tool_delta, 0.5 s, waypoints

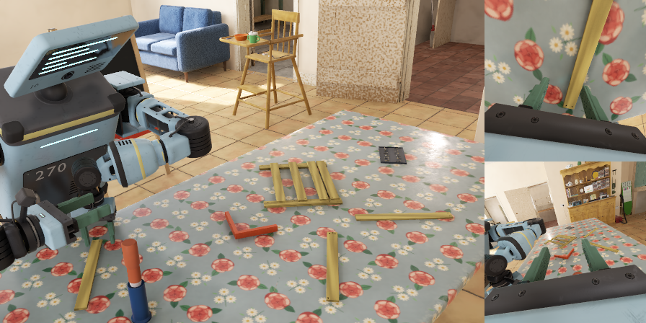R -317 480 836, 71 0 70, 70 0 -71, 58. L -428 750 1110, 0 100 0, -99 0 -13, 58. Base. Camera 810, -2 43 90, 100 4 0

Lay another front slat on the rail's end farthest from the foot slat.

R499502500 L501499501 B453501500
